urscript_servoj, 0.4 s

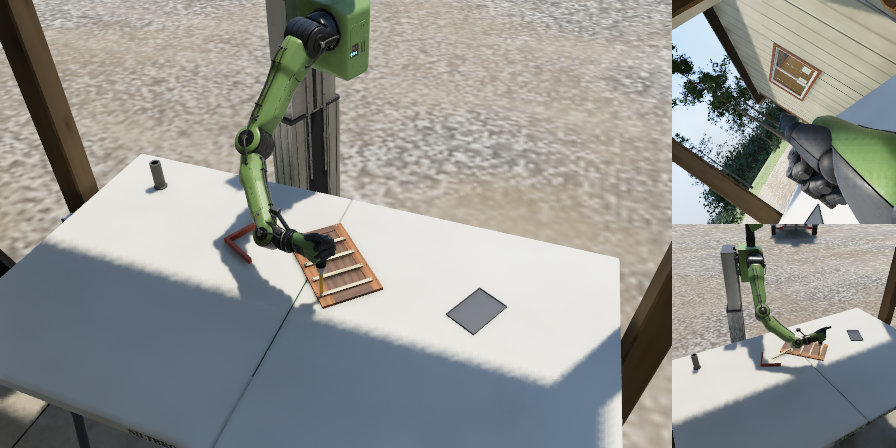R joints -4 47 51 58 138, 476 -482 215, 62 77 13, 77 -63 9, 0, tips 55 100 78, 23 34 63, 5 30 58, -11 29 56. Torso joints 763. Base. Camera 1180 -1316 1197, -50 57 -65, 76 65 -1
servoj([-0.0634, 0.8249, 0.8932, 1.0055, 2.4131])
rq_move(255)
set_thumb([0.055, 0.100, 0.078])
set_index([0.023, 0.034, 0.063])
set_middle([0.005, 0.030, 0.058])
set_ring([-0.011, 0.029, 0.056])
set_torso([0.763])
set_base([0.000, 0.000, 0.0000])

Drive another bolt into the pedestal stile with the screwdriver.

servoj([-0.0525, 0.8155, 0.8724, 1.0083, 2.4120])
set_index([0.022, 0.039, 0.060])
set_middle([0.005, 0.036, 0.056])
set_ring([-0.011, 0.032, 0.051])
set_torso([0.759])
set_base([0.000, 0.000, 0.0001])
